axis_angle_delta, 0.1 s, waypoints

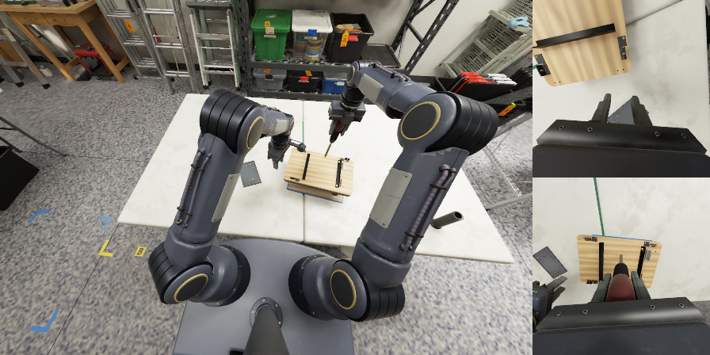R 589 -222 294, -1 1 -100, -1 -100 -1, 35. L 512 -3 162, -1 -1 -100, -89 45 0, 36. Base. Camera 43 5 798, 52 5 -85, 10 -100 0

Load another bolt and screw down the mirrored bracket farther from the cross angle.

right position: -5.7 7.5 0.0; rotation: -0.97 0.24 0.05 0.7; gripper: 0.0
left position: 3.4 6.4 -4.0; rotation: 0.01 -0.03 -1.00 15.0
base: 0.0 0.0 0.0
